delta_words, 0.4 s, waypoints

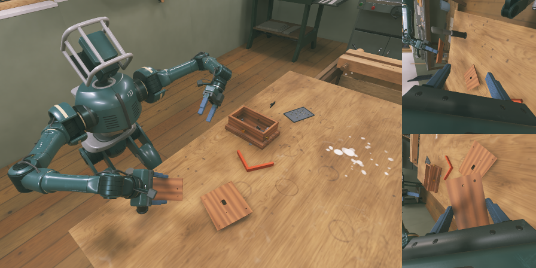R -160 702 547, 54 70 47, -5 58 -82, 74. L -13 663 907, -42 59 -68, 37 80 47, 81. Base. Camera 905, -3 65 76, 100 5 0

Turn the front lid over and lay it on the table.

R right 22 up 76 away 103 tipaway 28 cw 8 tipright 3 close 9 L left 37 up 61 near 40 tipnear 20 ccw 2 tipleft 17 open 4
